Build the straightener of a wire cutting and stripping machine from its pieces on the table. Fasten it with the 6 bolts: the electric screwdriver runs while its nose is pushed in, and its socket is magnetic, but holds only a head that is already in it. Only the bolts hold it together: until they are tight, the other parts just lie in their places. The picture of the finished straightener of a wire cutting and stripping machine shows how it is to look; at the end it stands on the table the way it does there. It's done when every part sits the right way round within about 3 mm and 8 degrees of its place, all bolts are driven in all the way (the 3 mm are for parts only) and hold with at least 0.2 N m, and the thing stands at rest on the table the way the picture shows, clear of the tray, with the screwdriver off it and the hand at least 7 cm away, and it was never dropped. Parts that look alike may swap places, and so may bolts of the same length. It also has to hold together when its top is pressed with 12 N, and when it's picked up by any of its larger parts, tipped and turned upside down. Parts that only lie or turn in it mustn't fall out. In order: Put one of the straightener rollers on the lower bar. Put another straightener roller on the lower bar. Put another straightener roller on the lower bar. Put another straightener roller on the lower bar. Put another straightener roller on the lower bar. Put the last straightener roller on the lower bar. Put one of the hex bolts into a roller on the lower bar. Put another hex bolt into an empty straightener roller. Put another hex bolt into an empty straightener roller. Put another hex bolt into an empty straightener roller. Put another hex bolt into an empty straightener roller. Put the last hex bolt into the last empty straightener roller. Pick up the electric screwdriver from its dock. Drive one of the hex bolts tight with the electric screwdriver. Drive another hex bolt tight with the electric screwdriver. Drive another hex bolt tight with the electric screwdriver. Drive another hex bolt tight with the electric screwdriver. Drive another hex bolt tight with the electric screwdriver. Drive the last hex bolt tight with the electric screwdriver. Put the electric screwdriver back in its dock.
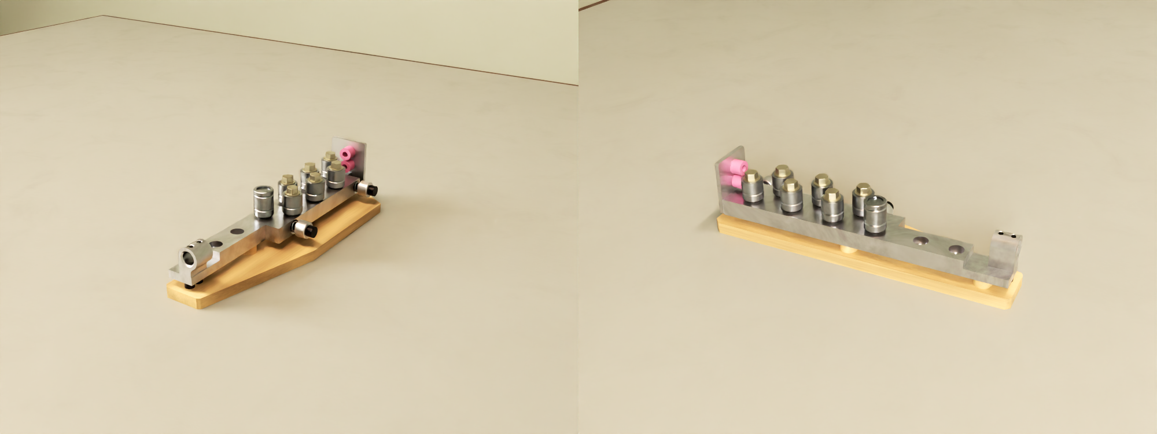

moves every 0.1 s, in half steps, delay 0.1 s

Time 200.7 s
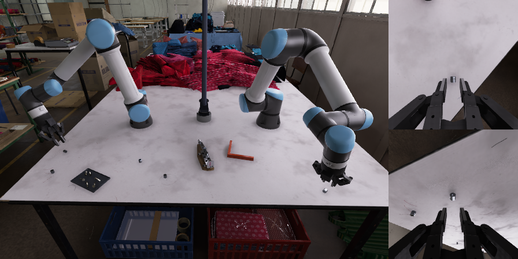C531 R319655478539591484539500592026 L633655402532591527565500424026

L497516499
L497530499
L497538499
L497540499
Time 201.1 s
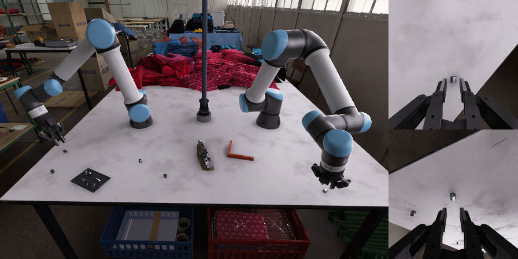C531 R319655478539591484539500592026 L632659402532591527565500424026

L499536498
L500526500
L500516500500500500487
L500506500
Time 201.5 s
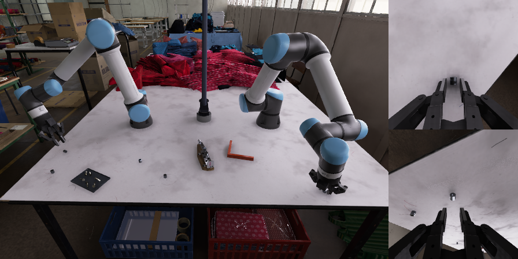C531 R319655478539591484539500592026 L632666402532591527565500424026

L500502500
hold
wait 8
L500498500
L500494500
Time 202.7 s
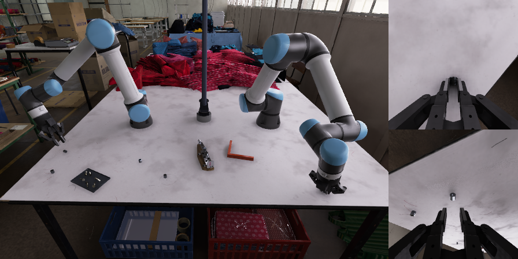C531 R319655478539591484539500592026 L632666402532591527565500424015

L498488501
L492480502
L480474509501502506500
L456474519500504518500
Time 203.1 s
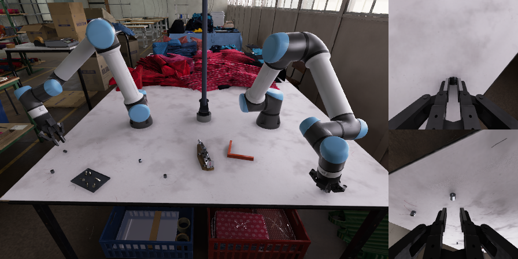C531 R319655478539591484539500592026 L631663402532591527564500424015

L434478529502508529500
L415484536502512538500
L405488539500512543500
L397490544498514547500
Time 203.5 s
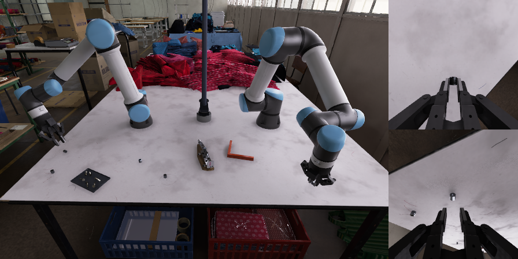C531 R319655478539591484539500592026 L618659408517595526559512420015

L396492547498514547500
L397492546496514548500
L399494545493514547500
L399496545491512546500
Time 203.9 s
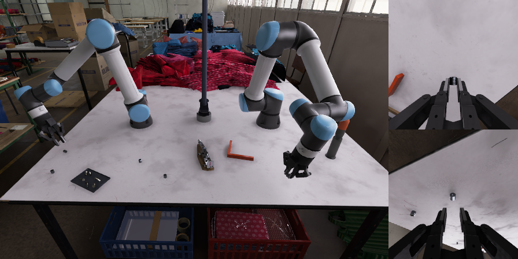C531 R319655478539591484539500592026 L596657418488596524543527414015

L399496545491512546500
L401496544488512545500
L397496546486512546500
L397498546483510545500
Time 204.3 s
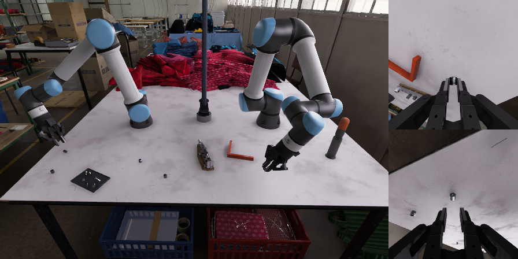C531 R319655478539591484539500592026 L572656429457588519522531407015

L401500544482510543500
L402496541481510544500
L399494540479508545500
L398494539478506544500
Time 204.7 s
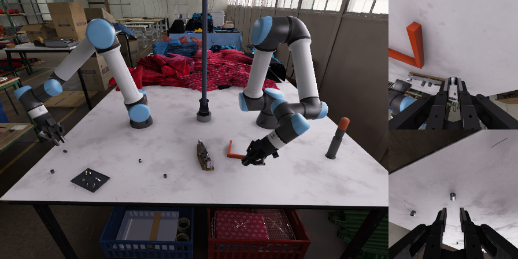C531 R319655478539591484539500592026 L553656437435575513508524403015

L401496539477504542500
L405498542479504541500
L411496541479502536500
L426494535484502529500
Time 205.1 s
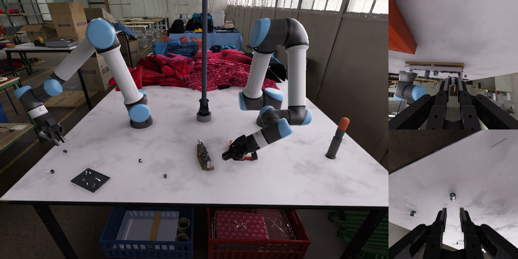C531 R319655478539591484539500592026 L531655446417555506498509400015

L443494526490500519500
L464498517495500512500
L479500511
L489500506
